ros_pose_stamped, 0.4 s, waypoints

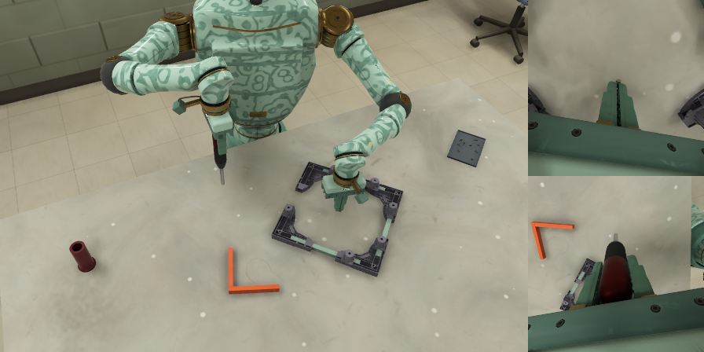R 522 -119 282, 0 0 -100, -96 -29 0, 32. L 558 212 42, 0 0 -100, 12 -99 0, 2. Base. Camera 1340 -66 1086, -66 5 -75, 7 100 0
right_pose: {position: {x: 0.5217, y: -0.1188, z: 0.2824}, orientation: {x: -0.802, y: 0.598, z: 0.001, w: 0.000}}
right_gripper: {position: 0.0316}
left_pose: {position: {x: 0.5577, y: 0.2116, z: 0.0418}, orientation: {x: 0.998, y: 0.059, z: 0.002, w: 0.000}}
left_gripper: {position: 0.0016}
base: {forward: 0.0000, left: 0.0000, turn_left: 0.000}

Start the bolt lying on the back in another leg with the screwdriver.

right_pose: {position: {x: 0.5217, y: -0.1188, z: 0.2831}, orientation: {x: -0.802, y: 0.598, z: 0.001, w: 0.000}}
right_gripper: {position: 0.0000}
left_pose: {position: {x: 0.5568, y: 0.2113, z: 0.0611}, orientation: {x: 0.998, y: 0.058, z: 0.001, w: 0.000}}
left_gripper: {position: 0.0003}
